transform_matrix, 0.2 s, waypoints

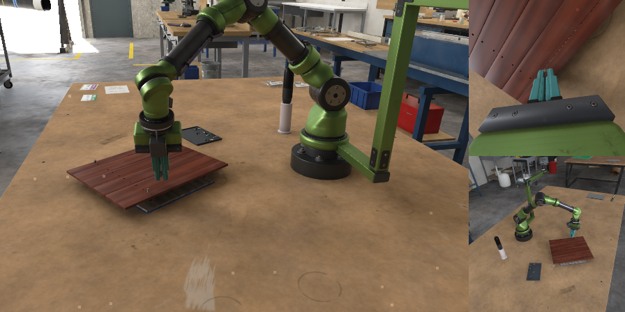R 444 110 74, -3 -25 -97, -99 10 0, 6. Camera 472 911 459, -22 -89 -40, -97 23 2
matrix: -0.099 -0.995 -0.028 0.444 -0.964 0.102 -0.246 0.110 0.247 0.002 -0.969 0.074; gripper: 0.006

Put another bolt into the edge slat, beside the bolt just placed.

matrix: 0.191 -0.979 0.067 0.455 -0.932 -0.203 -0.302 0.142 0.309 -0.005 -0.951 0.072; gripper: 0.000
